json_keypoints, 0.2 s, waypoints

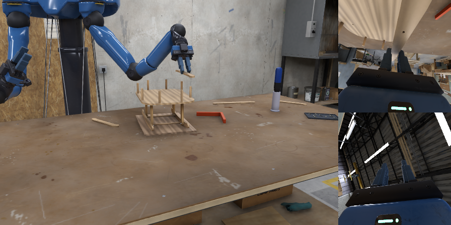R 586 107 332, 0 65 76, -65 -58 49, 38. L 384 730 248, 63 20 -75, -31 95 0, 20. Base. Camera 1684 775 406, -96 -9 -26, -9 100 0
{"right": {"points": [586.2, 29.7, 240.0, 604.5, 124.3, 317.2, 566.8, 90.2, 345.9]}, "left": {"points": [308.5, 706.1, 338.3, 377.7, 749.0, 247.8, 390.0, 710.6, 248.0]}, "base": [0.0, 0.0, 0.000]}

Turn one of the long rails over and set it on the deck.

{"right": {"points": [586.5, 29.5, 239.7, 604.7, 124.1, 317.1, 567.1, 89.9, 345.7]}, "left": {"points": [299.9, 708.5, 310.6, 369.9, 742.4, 218.6, 376.3, 723.0, 218.7]}}
